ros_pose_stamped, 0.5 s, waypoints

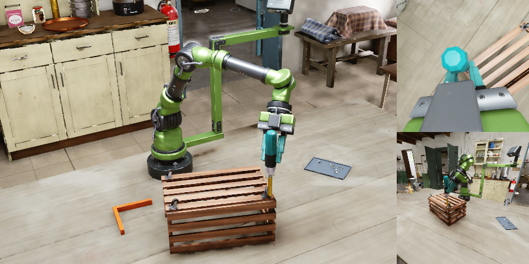R 512 112 279, 43 -43 -80, -71 -70 0, 29. Camera 1514 -548 981, -81 36 -46, 42 90 -4
pose: {position: {x: 0.5116, y: 0.1123, z: 0.2795}, orientation: {x: 0.875, y: -0.365, z: 0.294, w: 0.120}}
gripper: {position: 0.0292}

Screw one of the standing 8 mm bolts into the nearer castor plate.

pose: {position: {x: 0.5116, y: 0.1123, z: 0.2774}, orientation: {x: 0.875, y: -0.362, z: 0.297, w: 0.120}}
gripper: {position: 0.0003}
